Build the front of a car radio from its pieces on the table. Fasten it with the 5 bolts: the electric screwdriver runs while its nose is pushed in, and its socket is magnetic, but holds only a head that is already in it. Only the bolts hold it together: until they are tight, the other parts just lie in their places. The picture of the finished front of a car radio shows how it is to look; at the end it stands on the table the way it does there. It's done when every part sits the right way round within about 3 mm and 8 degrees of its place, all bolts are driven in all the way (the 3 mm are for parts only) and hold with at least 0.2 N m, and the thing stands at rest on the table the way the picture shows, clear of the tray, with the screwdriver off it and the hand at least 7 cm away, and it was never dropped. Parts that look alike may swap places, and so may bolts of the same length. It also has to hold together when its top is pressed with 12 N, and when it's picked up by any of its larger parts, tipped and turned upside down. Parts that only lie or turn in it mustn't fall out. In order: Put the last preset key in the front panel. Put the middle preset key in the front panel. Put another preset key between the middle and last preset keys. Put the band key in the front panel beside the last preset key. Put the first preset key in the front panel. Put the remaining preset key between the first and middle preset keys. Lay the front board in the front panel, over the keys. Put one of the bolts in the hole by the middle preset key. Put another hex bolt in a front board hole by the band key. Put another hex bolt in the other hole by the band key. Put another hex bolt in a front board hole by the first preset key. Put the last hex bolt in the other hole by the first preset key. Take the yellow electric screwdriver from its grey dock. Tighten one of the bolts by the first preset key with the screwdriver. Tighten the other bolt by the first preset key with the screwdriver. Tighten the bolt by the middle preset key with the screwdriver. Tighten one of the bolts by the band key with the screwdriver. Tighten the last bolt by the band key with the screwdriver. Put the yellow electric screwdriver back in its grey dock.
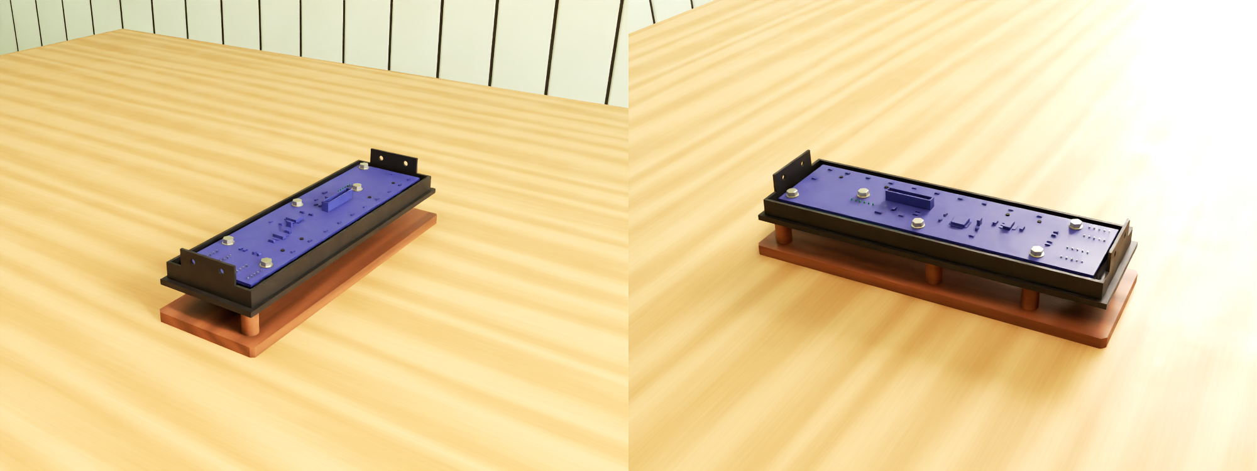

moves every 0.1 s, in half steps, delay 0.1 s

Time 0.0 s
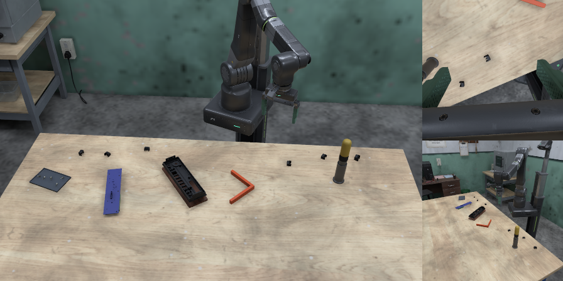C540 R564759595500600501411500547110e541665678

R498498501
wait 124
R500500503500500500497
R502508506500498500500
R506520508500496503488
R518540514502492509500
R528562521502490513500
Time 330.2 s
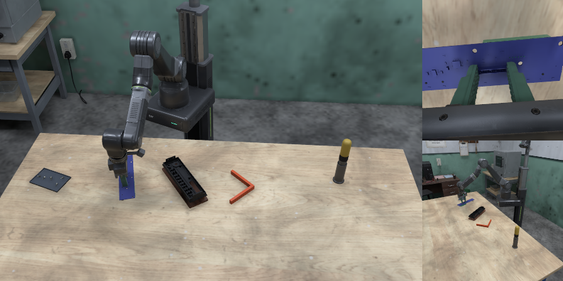C540 R415816571502600508518508402035e441696631

R596478518497486500500
R597482520496484501500
R598484521494482499500
R598484521496482498500
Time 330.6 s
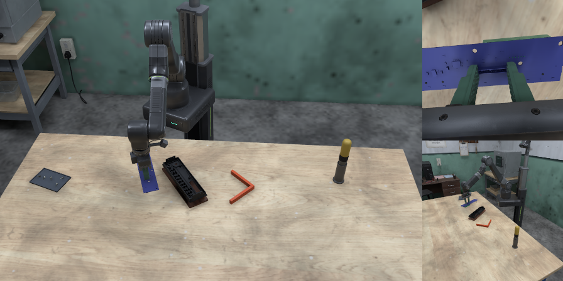C540 R436812575500600505529505404035e453689637

R597490523497482500500
R594494519497482500500
R590500517496484498500
R581506515496486498500
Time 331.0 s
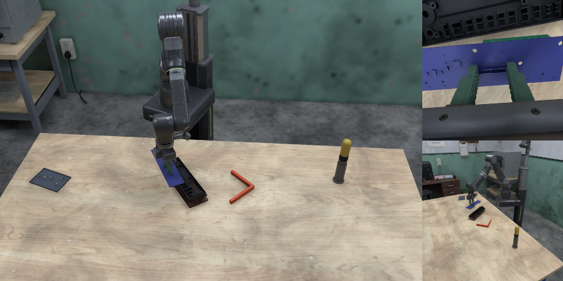C540 R458810579500600502542502409035e465685643

R561514512499490498500
R537522510499492498500
R516528505
R504526502
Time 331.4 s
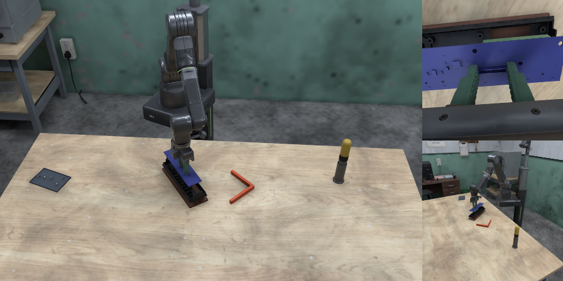C540 R472813582500600501549500413035e472686644

R498520501
R498510501
hold
hold
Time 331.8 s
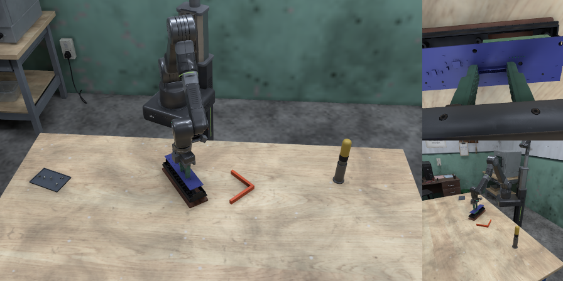C540 R472818581501600500550500413035e473688641

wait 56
R500500503
R500502503
R498504501
R498506501
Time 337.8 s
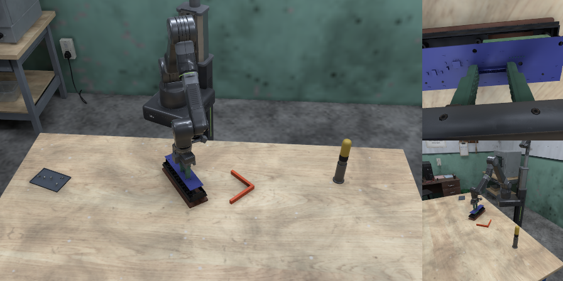C540 R472819582500600500550500413035e473689641

R500506503
R501506504
R501506502
R501504502
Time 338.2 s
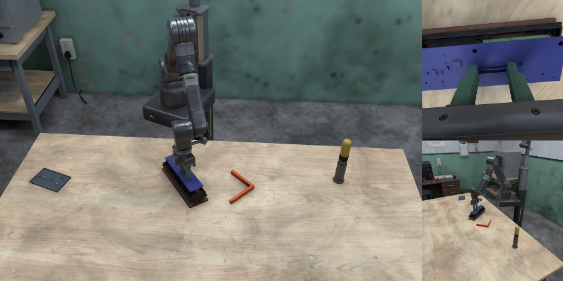C540 R472821582500600500550500413035e473690639

R500504503
R497502502
R497504502
R498506501
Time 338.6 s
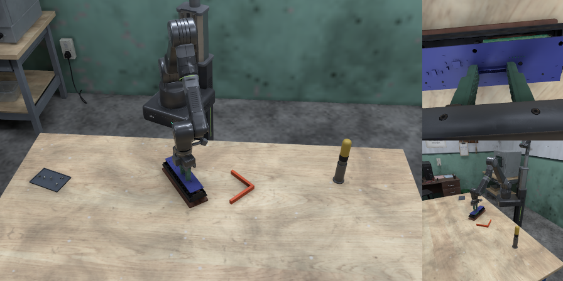C540 R472822582500600500550500413035e473690639

R500506503
R500506503
hold
hold
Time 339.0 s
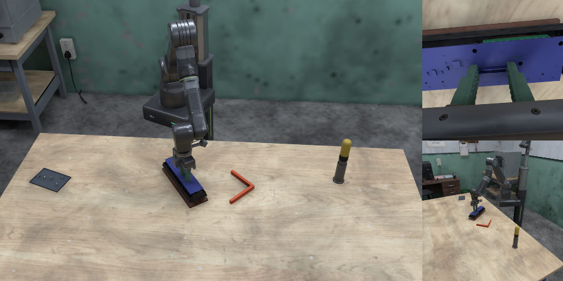C540 R472824582500600500550500413035e474691638

hold
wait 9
R498500501
R498502501
R498502501
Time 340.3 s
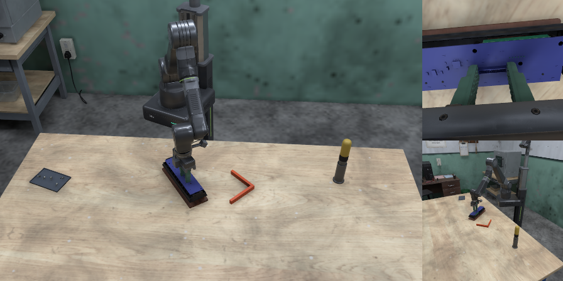C540 R472825581500600500550500413035e474692637

R497502502
R497502502497500500500
R500504503
R500506503500500500500
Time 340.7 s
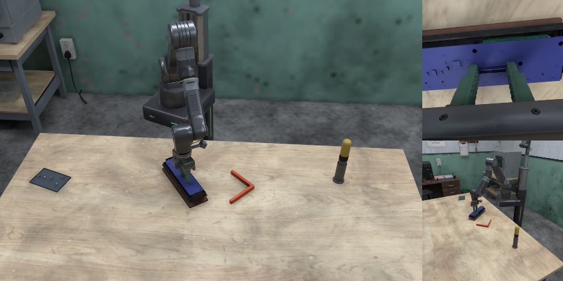C540 R472826581501600499549499413035e474692637

R498506501
R498506501
R500506503
R500506503
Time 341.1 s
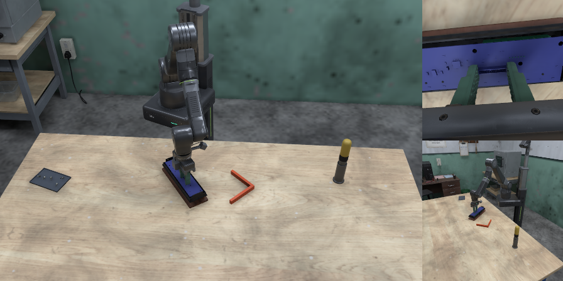C540 R472827581501600500549500413035e474693636

R500504503
hold
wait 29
R501498502
R502496503500498500500
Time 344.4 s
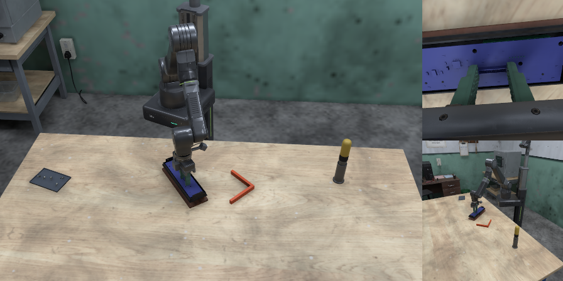C540 R472828581501600500549499413035e474694635

R501498504
R500500503
hold
hold
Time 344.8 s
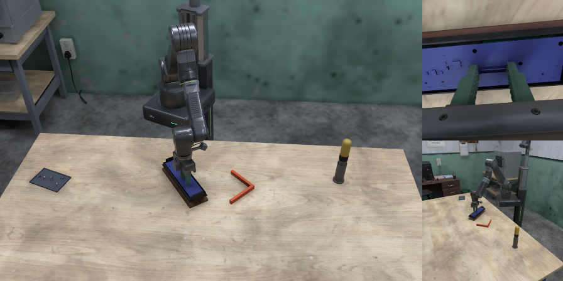C540 R472828582501600500550499413035e474694635

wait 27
R500502503500500500515
R500502503500500500514
hold
hold
R498500504
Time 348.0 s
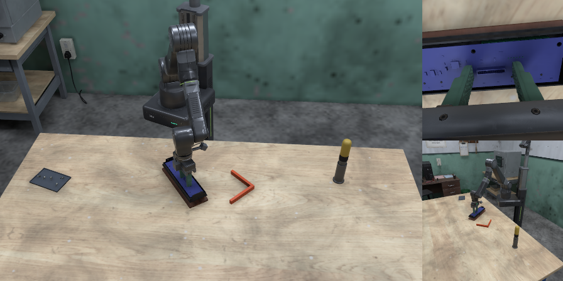C540 R472829581500600499550499413050e474694635

hold
hold
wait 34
R498498504
R498492504
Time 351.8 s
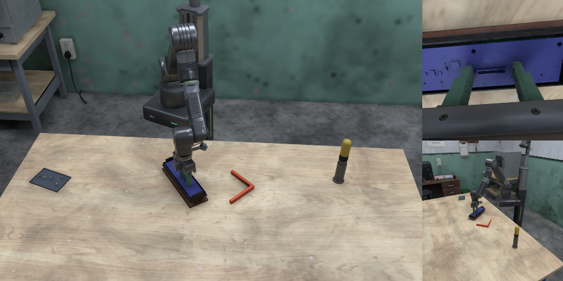C540 R472829581501600500550499413049e474694635

R500480503
R501464502
R494454502500502500500
R479450506500504500500
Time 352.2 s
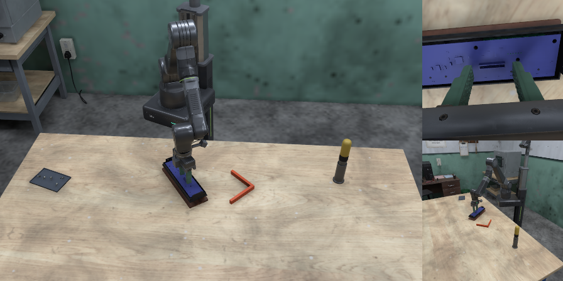C540 R472823582501600500550499413049e474692637

R460452507501506502500
R437456509503510500500
R417460509503514500500
R406464511503516500500
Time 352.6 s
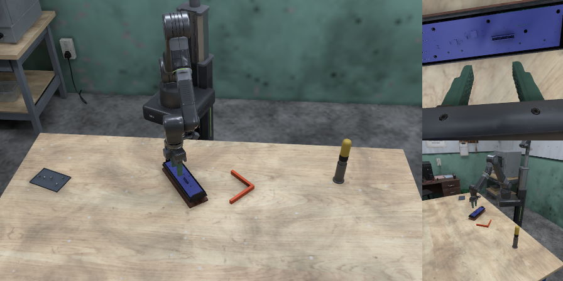C540 R462814583500600501544501410049e468686643

R404466512503516500500
R405468513503518500500
R404468515503518500500
R402468516503518500500
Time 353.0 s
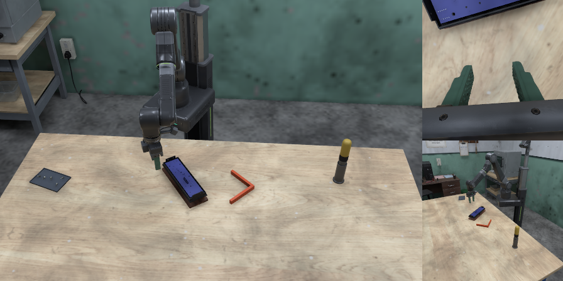C540 R441806585501600503532502405049e457682647

R400470517501518502500
R401472514500518500500
R400476512500518500500
R398478514501518502500
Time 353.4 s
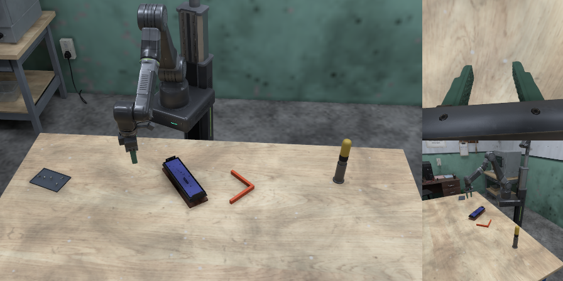C540 R419800588502600503519503402049e446680650

R400480512501518502500
R402482513502518499500
R404484512502518499500
R401488511501516502500
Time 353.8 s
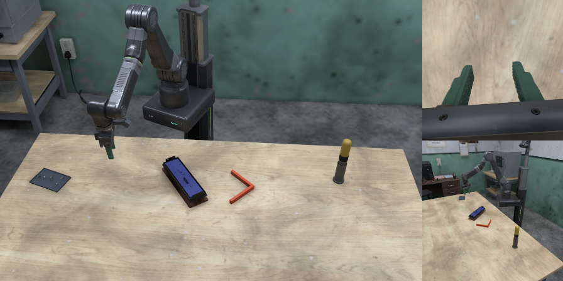C540 R397796590503600504505504400049e435681651

R401490514500516503500
R400492517500516500500
R398490516500516500500
R399490515498514501500
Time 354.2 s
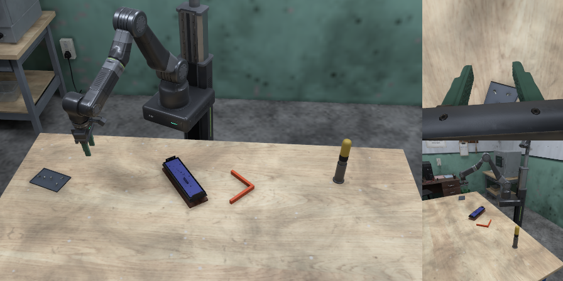C540 R375794593504600504493504400049e424684650

R401490514498514501500
R399494515498512501500
R399498515498512501500
R400500517498512501500
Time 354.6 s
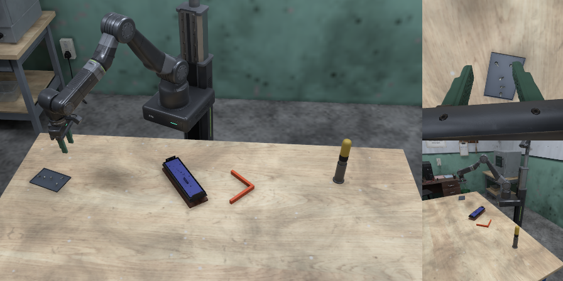C540 R352793596504600503483503401049e412690650

R402502516500512503500
R401504514498510504500
R402506513497510502500
R405508513497508502500
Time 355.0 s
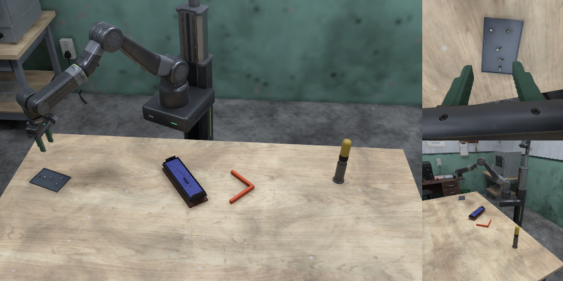C540 R330794599503600501475502403049e400698649

R418510511498506504500
R443506507498506504500
R470502503
R490500503
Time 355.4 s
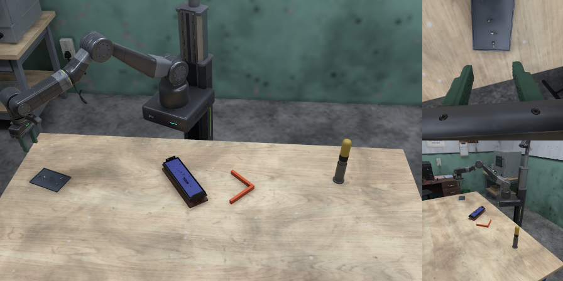C540 R314796600501600499470500405049e389708648

hold
hold
hold
hold
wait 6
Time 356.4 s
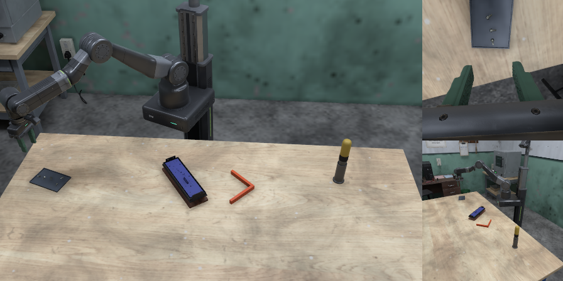C540 R314796601501600499470500405049e388709648

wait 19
R503498500498502501503
R504500499498506501500
R509504498500512500497
R513510498500522500500
R516516495498530501491
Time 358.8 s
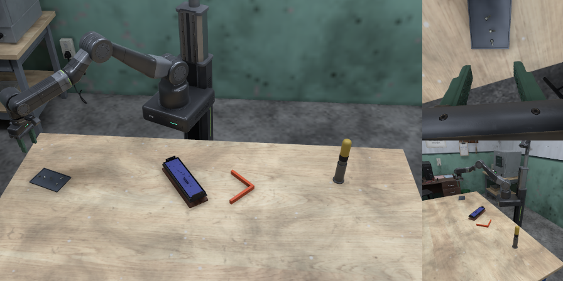C540 R314797600501600499466499406052e389709648

R521518494498534501500
R521518494498536501497
R520518493497536500500
R520520493497536500497
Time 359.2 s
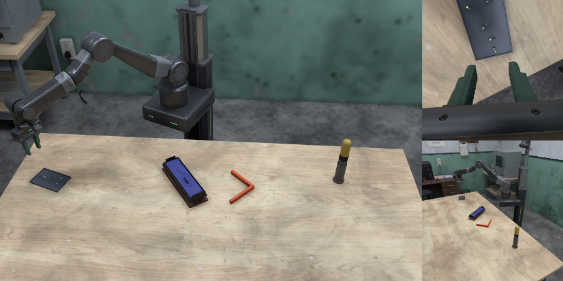C540 R318801599500600498443498418040e390708648

R520524493498536501500
R520524493500538500497
R520524493499538498500
R518524494497536500497
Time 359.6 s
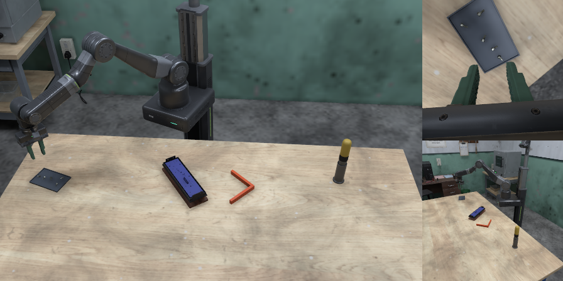C540 R322806597500600497423498437034e392708646

R520524493497536500500
R520526493497536500497
R521528492499536498500
R522528493499538498497
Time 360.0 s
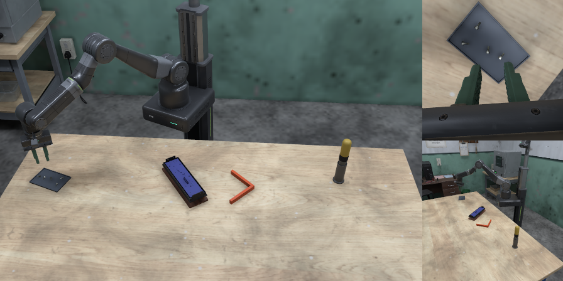C540 R325812596499600496408497461028e393708645

R521528492499538498500
R520530493499536498497
R520532490497536500500
R521532492497536500497
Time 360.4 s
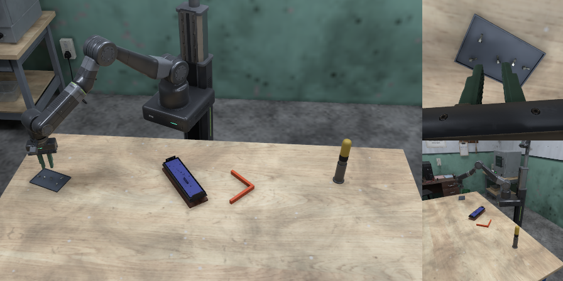C540 R329819594499600495401499488022e394710642

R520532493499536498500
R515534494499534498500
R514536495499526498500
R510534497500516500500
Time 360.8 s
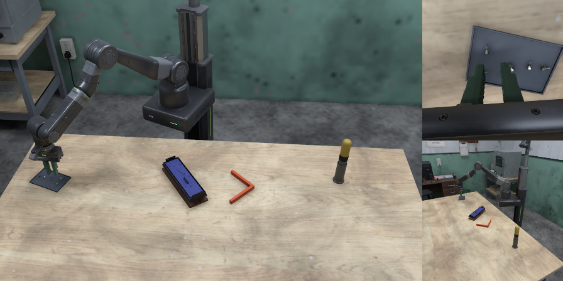C540 R333827592499600495401500515019e394713640

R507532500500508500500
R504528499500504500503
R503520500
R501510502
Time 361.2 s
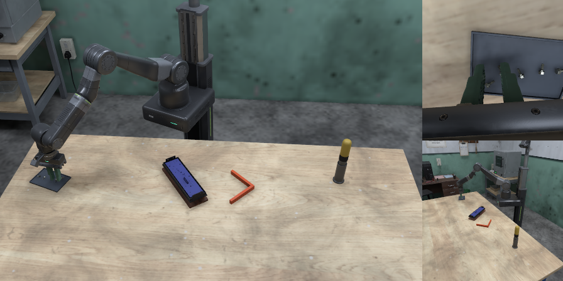C540 R334834591499600495403500524019e393717637

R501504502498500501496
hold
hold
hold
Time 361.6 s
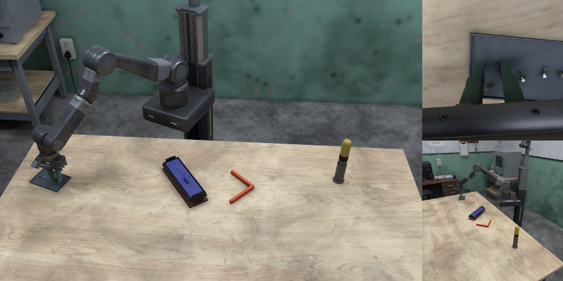C540 R334836591498600494403500524019e393717637

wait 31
R500492503500500500506
R496468511496500501500
R490444520491502502517
R485426534485504504500
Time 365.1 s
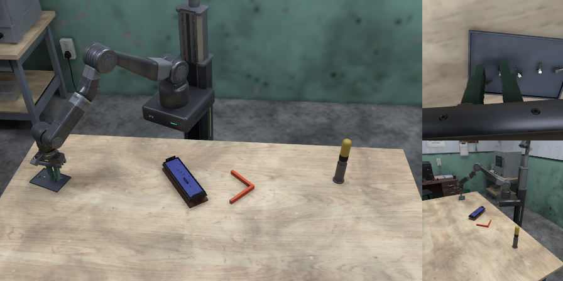C540 R333831593498600492403500524026e393715639

R480422540482506503510
R478422541481506504500
R480434537484506505503
R487452530488504504500
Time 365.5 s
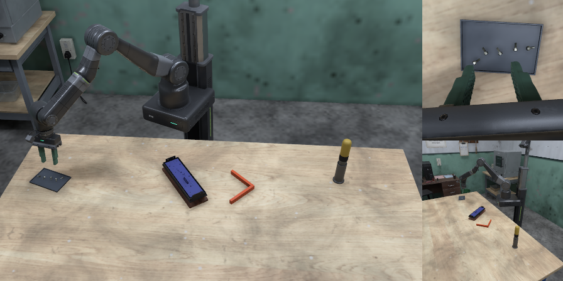C540 R329815601494598479404500528049e395702650

R492472519492502503500
R497488510
hold
R503498500
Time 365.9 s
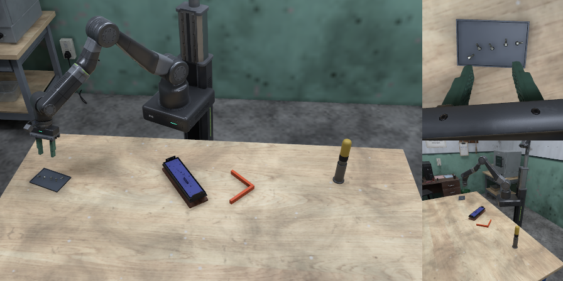C540 R327810604492596475404500530049e396696656

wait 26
R503498500500500500503
R502502499501498502500
R502506499503494500491
R500514497507484500500
R499524496511476502480
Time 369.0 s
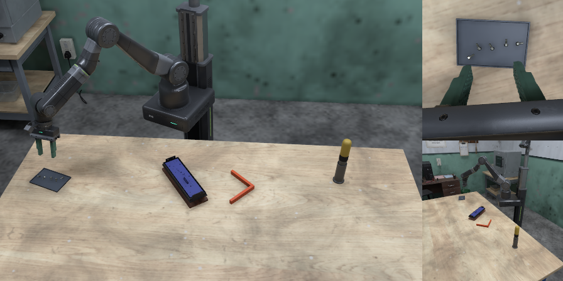C540 R327811604493597476404500528052e395697655

R498534491513470500500
R498538491514466499491
R498542494514466499500
R498546494514466499496
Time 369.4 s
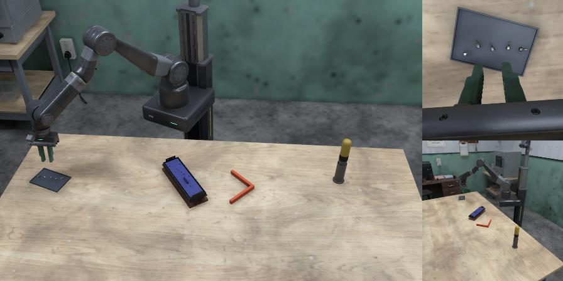C540 R326818602497599484400498506023e392704650

R498548494513472500500
R501548494510480500500
R502544499506488498500
R500538500502494499500
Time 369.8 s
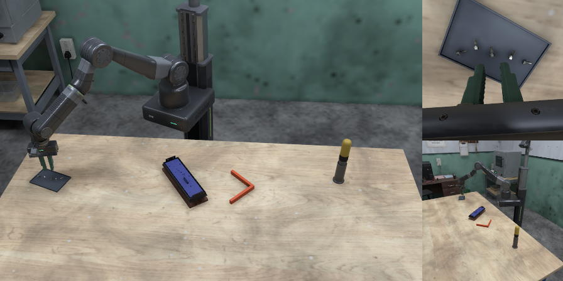C540 R326829601500600493401499485019e388714644

R500528500
R503516500
R503506500
hold
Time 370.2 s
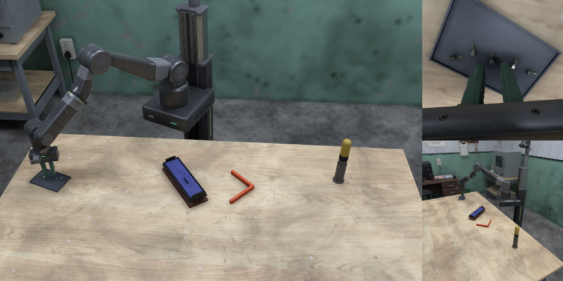C540 R325836601501600494402500482019e387718642

hold
hold
R501498502
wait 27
R503502500500498500500
R503506500501496502500
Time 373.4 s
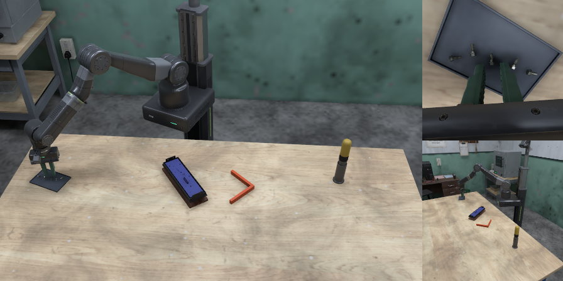C540 R325836601501600494402500482019e386719642

R501506502
R501506502
R501508502
R503508500
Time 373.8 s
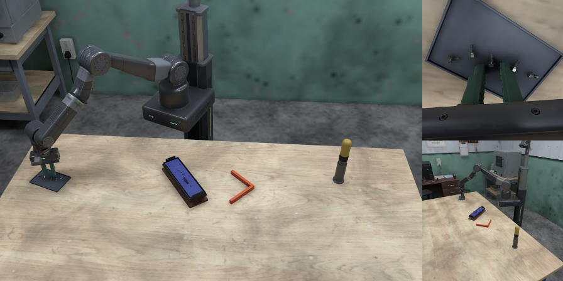C540 R325838601501600495402500480019e386720642

R503508500
R503508500
hold
R501498502
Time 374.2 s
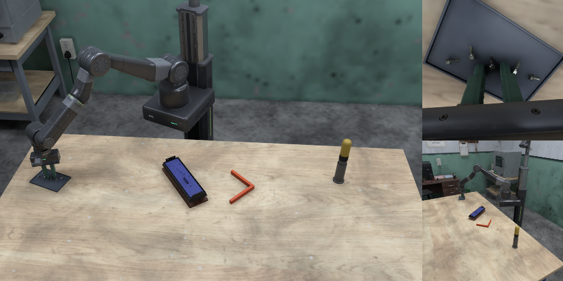C540 R325839601501600495402500480019e386721641

hold
hold
R503498500
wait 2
R503498500500500500481
hold
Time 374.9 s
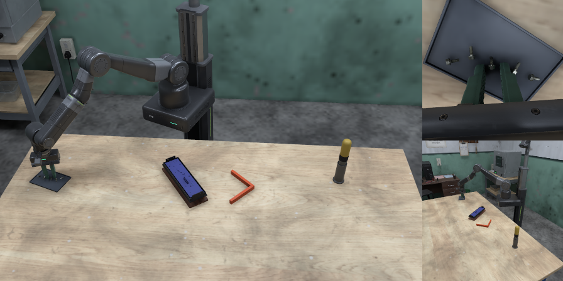C540 R325839601501600495402500480019e386721641

hold
hold
R501498502
R501496502
R501492502
